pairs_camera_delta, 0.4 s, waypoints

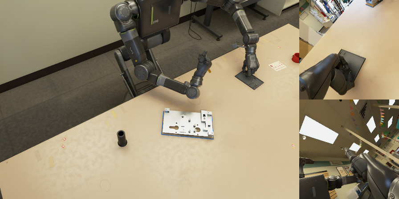R 260 -255 1254, -24 -94 26, 80 -34 -50, 0, tips 67 94 79, 21 39 77, 5 35 73, -11 30 69, -28 40 74. L 607 -161 1510, 0 64 77, -13 -76 63, 6, tips 18 -32 107, 18 -61 108, 6 -44 74, -10 -41 66, -22 -39 60. Base. Camera 1057, 0 -64 -77

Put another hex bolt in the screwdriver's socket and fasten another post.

R: position x=+0 y=-1 z=+0 rotation rx=-0.2 ry=+0.2 rz=-0.1 thumb thumb_x=-3 thumb_y=+1 thumb_z=+1 index index_x=+0 index_y=+0 index_z=-5 middle middle_x=+0 middle_y=+1 middle_z=-6 ring ring_x=+0 ring_y=+1 ring_z=-5 little little_x=+0 little_y=+0 little_z=-3 | L: position x=+1 y=+1 z=+1 rotation rx=+0.0 ry=+0.0 rz=+0.0 grip=+1 thumb thumb_x=-1 thumb_y=+0 thumb_z=+0 index index_x=-1 index_y=-1 index_z=+0 middle middle_x=+0 middle_y=+0 middle_z=+0 ring ring_x=+0 ring_y=-1 ring_z=-1 little little_x=+0 little_y=+0 little_z=+0 | base forward=+0 left=+0 turn_left=+0.0
